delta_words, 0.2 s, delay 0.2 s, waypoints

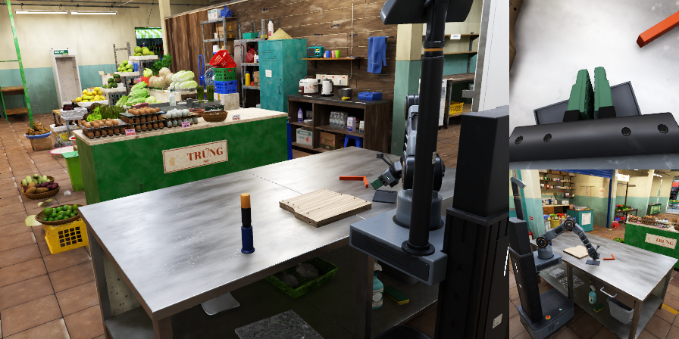R 533 609 1767, -65 64 41, 53 0 85, 6. Base. Camera 1415, -1 28 96, 100 4 0

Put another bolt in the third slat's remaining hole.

R left 46 up 5 near 11 tipnear 7 ccw 6 tipright 13 close 6 B500500500
